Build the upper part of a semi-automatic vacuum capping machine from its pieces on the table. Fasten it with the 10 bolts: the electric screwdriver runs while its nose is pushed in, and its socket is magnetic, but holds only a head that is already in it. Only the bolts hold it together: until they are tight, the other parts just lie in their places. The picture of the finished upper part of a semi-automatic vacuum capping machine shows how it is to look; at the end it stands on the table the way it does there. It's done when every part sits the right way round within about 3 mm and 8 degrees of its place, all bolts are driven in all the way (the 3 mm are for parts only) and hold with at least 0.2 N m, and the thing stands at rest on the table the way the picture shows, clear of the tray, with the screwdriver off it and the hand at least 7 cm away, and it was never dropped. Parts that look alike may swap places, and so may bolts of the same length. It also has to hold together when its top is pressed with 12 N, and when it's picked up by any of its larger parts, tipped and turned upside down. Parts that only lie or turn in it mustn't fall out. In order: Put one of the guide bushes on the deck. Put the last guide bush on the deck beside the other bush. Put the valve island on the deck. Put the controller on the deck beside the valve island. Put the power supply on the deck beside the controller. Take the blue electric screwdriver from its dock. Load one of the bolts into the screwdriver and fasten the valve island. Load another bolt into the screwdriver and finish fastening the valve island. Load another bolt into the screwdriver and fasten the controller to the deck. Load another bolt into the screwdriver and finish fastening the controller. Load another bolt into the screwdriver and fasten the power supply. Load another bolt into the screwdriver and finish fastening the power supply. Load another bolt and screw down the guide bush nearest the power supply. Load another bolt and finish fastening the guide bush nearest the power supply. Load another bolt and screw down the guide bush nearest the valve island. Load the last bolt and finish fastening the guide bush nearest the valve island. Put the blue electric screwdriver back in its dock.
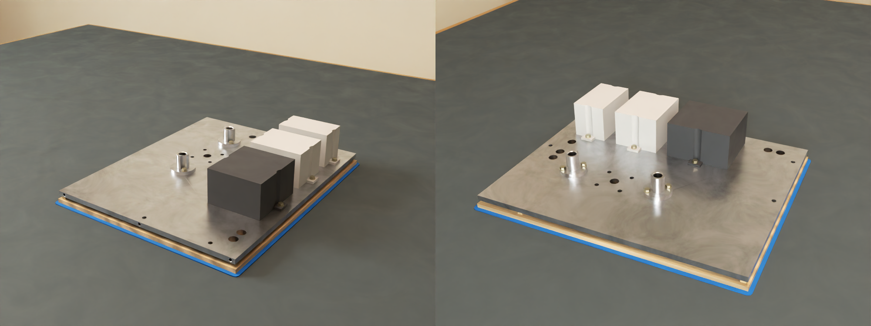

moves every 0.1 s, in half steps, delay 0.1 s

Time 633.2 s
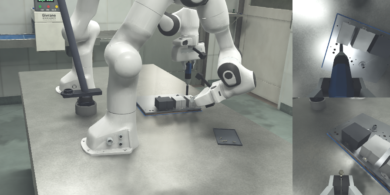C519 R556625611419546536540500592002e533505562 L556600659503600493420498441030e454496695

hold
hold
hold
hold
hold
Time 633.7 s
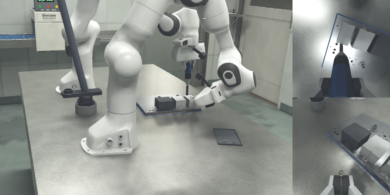C519 R556625611419546536540500592002e533505562 L556600659503600493420498441030e454496695

hold
L500510500
L498510499
hold
hold
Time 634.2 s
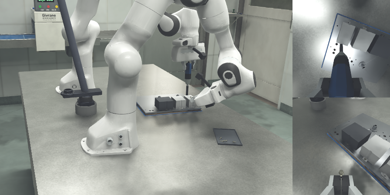C519 R556625611419546536540500592002e533505562 L556601659503600493420498441030e454496695

hold
hold
hold
hold
hold
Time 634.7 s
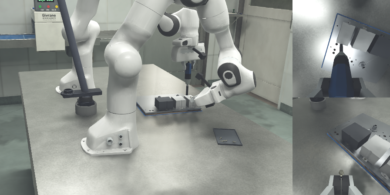C519 R556625611419546536540500592002e533505562 L556601659503600493420498441030e454496695

hold
hold
hold
hold
hold
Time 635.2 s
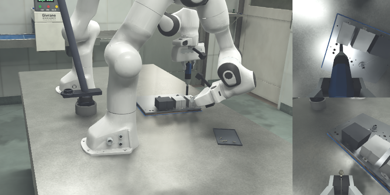C519 R556625611419546536540500592002e533505562 L556601659503600493420498440030e454496695

hold
hold
hold
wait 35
L500504500
L499496502
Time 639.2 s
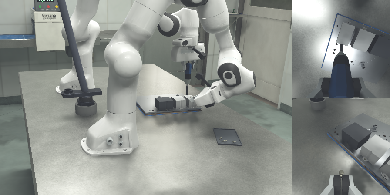C519 R556625611419546536540500592002e533505562 L556601659503600493420498441030e454496695

L498484501
L497470503
L499452504
L501444504
L497444503
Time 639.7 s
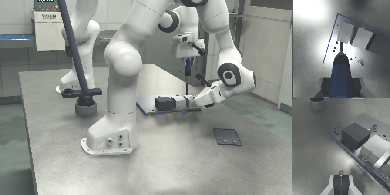C519 R556625611419546536540500592002e533505562 L556595660504600493420498441030e451494697

L493440490499500498500
L489442474499500496500
L482452447498500491500
L476466425497500489500
L470476408497500487500
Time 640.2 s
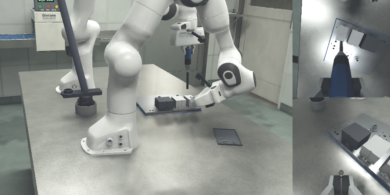C519 R556625611419546536540500592002e533505562 L553580655507599492420501440030e444490699

L470478406498500485500
L469480404496500484500
L471480405496500486500
L473484411496500486500
L478490423495500488500
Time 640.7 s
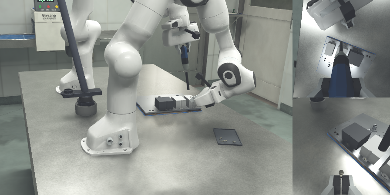C519 R556625611419546536540500592002e533505562 L545575629520597489421510440030e440489696

L488500447496500493500
L496508470499500496500
L501510490
L501506496
hold
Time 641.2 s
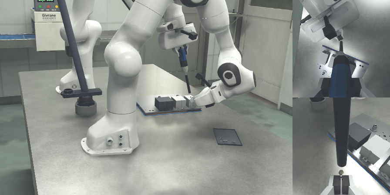C519 R556625611419546536540500592002e533505562 L542575617527596488422514439030e441490692

hold
hold
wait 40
L500502500
L502504499
L502506499
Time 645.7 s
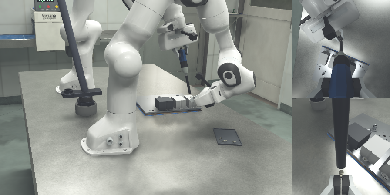C519 R556625611419546536540500592002e533505562 L543576617527596488422514439030e441490692

L502504501
L502502501
L502504499
L502506499
L502506501
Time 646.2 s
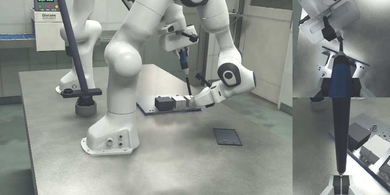C519 R556625611419546536540500592002e533505562 L543578616526596488422514439030e442491692

L502502501
L500502500
hold
L500500500
L500500500
L501500498498494499500
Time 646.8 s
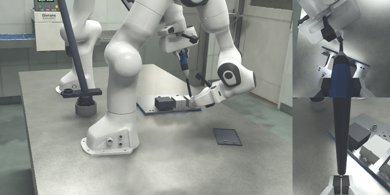C519 R556625611419546536540500592002e533505562 L543579616527596488422514439030e442491691

L501502498493480502500
L501502498491468504500
R500498500 L500500500491464504500
L502500501491466504500
L501502502491466504500
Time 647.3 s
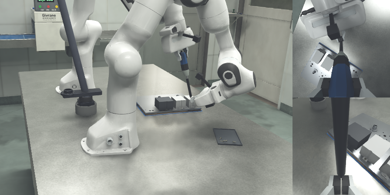C519 R556625611419546536540500592002e533505562 L544579616527595488439508421030e442491691

L502502501491466504500
L498502499491466504500
L500502500491466504500
L500502500491466504500
L500502500491466504500
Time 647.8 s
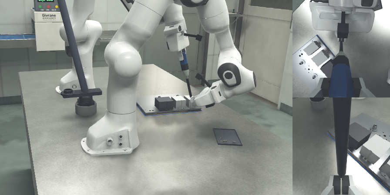C519 R556625611419546536540500592002e533505562 L544579616528595489468498405030e442491691

L500502500491466504500
L501502498491466504500
L502502499491466504500e496502491
L502502501491466504500
L500502500491466504500
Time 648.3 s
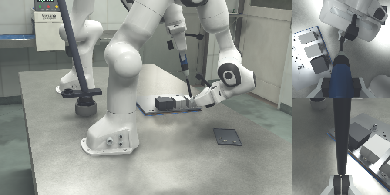C519 R556625611419546536540500592001e533505562 L544579616527596489501489401030e441491689

L500502500493472502500
L501502498498486501500
L502502501
hold
hold
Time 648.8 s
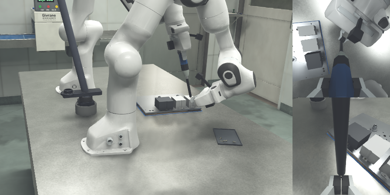C519 R556625611419546536540500592001e533505562 L544579616527596490517485403030e441492689

hold
hold
hold
hold
hold
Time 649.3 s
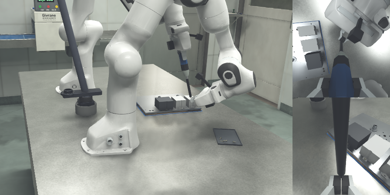C519 R556625611419546536540500592001e533505562 L544579616527596490517485403030e441492689

hold
L500500500
L500498500
hold
hold
L500500500
L501500498
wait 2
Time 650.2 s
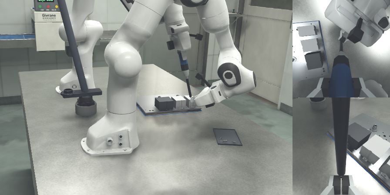C519 R556625611419546536540500592002e533504562 L544579616527596490517485403030e441492689

L502500501
L504500501
L503500503501506498500
L499500504505518495500
L499500504508530494500
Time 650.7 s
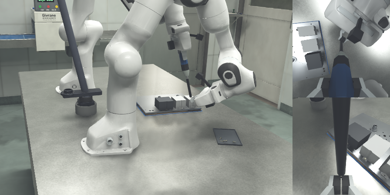C519 R556625611419546536540500592002e533505562 L544579616527596490515485402030e442492689

L498498501510534494500
L498498499512534495500
L499498498512534495500
L501498498509534496500
L502498501509534496500
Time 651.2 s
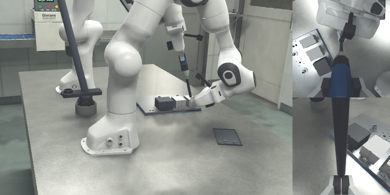C519 R556624611419546536540500592001e533504562 L543579616528595489483494402030e442491690

L501498498510534494500
L500498500510534494500
L500498500510534494500
L500498500509532496500
L500500500510532494500
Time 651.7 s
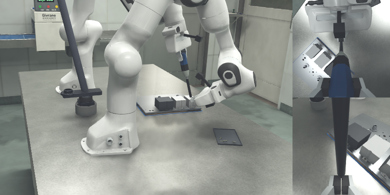C519 R556624611419546536540500592001e533504562 L544579616527595488452503413030e442491690

L500500500510534494500
L502500501510534494500
L502498501509534496500
L500500500507528496500
L499500502505516497500
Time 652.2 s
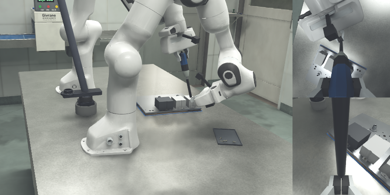C519 R556624611419546536540500591001e533504562 L544579616527596488426512433030e443492691

hold
hold
hold
hold
hold
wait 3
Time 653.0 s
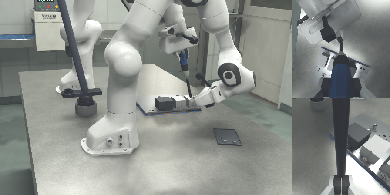C519 R556624611419546536540500592001e533504562 L544580616527596487422514439030e443491691

hold
hold
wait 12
R500500500500500500514
R500500500500500500509
hold
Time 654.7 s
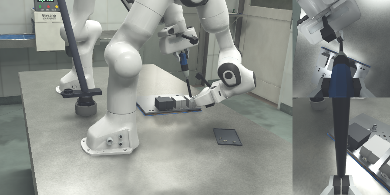C519 R556624611419546536540500592007e533504562 L544580616527596488422514439030e443491691

L501498498
hold
hold
hold
R505500497
R512500493
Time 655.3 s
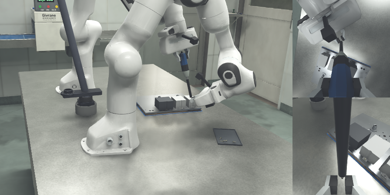C519 R556624611419546536540500592011e533504562 L544580616527596488422514439030e443492691

R523502486499498496500 L498494501
R531504478501496490503 L499492502
R536508460502494480500 L508494508501500504500
R539512444502490469500 L521500521504500509500
R543516435503486459496 L538510536508500515500
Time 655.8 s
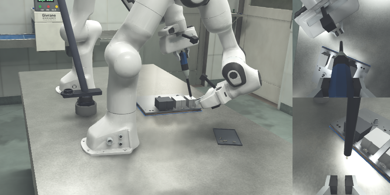C519 R562626606421552534538496593014e533505561 L544579617526596489422514439030e443492691

R545522428503484453500 L551520548513500520500
R544522423499482452500 L560528554514498523500
R545522421497480451500 L563530555513498520500
R544520423497478451500 L553532546512498518500e550540479
R544520423495476453500 L540532536509498513500
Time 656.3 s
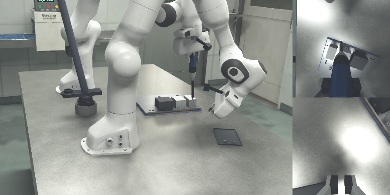C519 R575631584447581524515482597009e526498556 L559586631506600500420505440030e458501686

R546520424492474454500 L521530522506500508500
R548520424490474454500 L508532515
R546520424490474456500 L500530506
R544520425487474457500 L498524506
R539524434488478461500 L501514504
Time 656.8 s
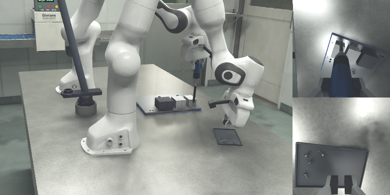C519 R587636566477597510488487598009e524496554 L563594635500600504420502440030e462504685

R532528447488480468500 L501508502
R521530462491486479500
R512528480495494488500
R504522493 L500498500
R500512500
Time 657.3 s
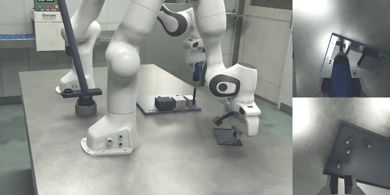C519 R594643553499600501471499596009e529500552 L563596636500600504420503440030e462505685

R500504500
hold
R500502500
hold
hold
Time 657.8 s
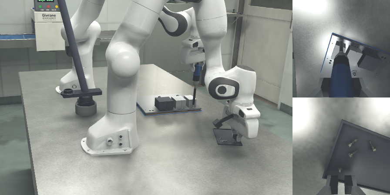C519 R594645553500600500471500596009e530501553 L563596636500600504420503440030e462505685

hold
hold
hold
hold
hold
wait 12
